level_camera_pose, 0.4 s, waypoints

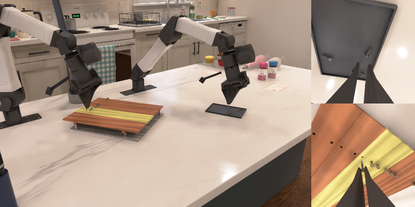R -278 378 947, 32 93 17, -46 0 89, 6. L 298 413 1041, 26 95 -17, 54 0 84, 13. Camera 1209, -1 37 93, 100 3 0
R430594487532593517454500589006 L575603510526595483554500584013

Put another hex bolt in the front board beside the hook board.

R430595487533593517454501589000 L574604511526595483555500584013
